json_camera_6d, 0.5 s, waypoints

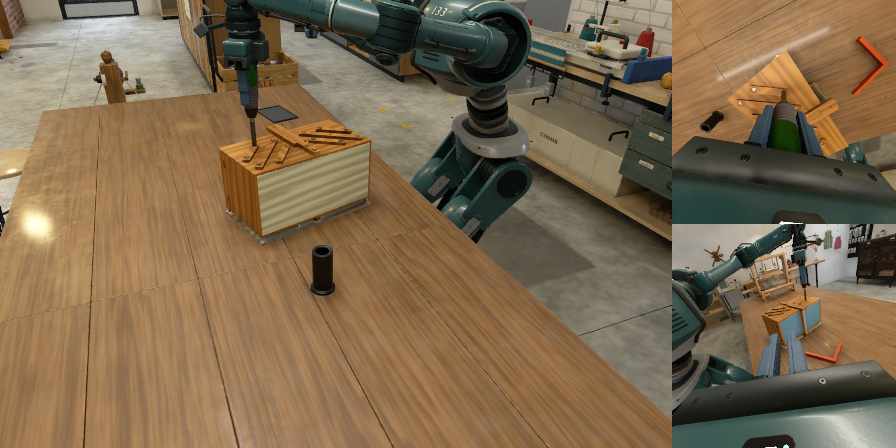R -74 -573 1477, 1 63 -77, -100 0 -1, 11. L -182 -268 1039, -1 85 53, 24 -52 82, 31. Base. Camera 1373, 0 -85 -53
{"right": {"position": [-0.074, -0.573, 1.477], "rotation": [0.008, -0.774, -0.633, -1.000, 0.000, -0.014], "gripper": 0.011}, "left": {"position": [-0.182, -0.268, 1.039], "rotation": [-0.972, -0.131, 0.196, 0.236, -0.516, 0.824], "gripper": 0.031}, "base": [0.000, 0.000, 0.000]}

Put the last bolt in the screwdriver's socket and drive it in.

{"right": {"position": [-0.075, -0.572, 1.476], "rotation": [0.007, -0.774, -0.634, -1.000, 0.001, -0.013], "gripper": 0.011}, "left": {"position": [-0.183, -0.260, 1.042], "rotation": [-0.972, -0.129, 0.197, 0.236, -0.514, 0.825], "gripper": 0.001}, "base": [0.000, 0.000, 0.000]}
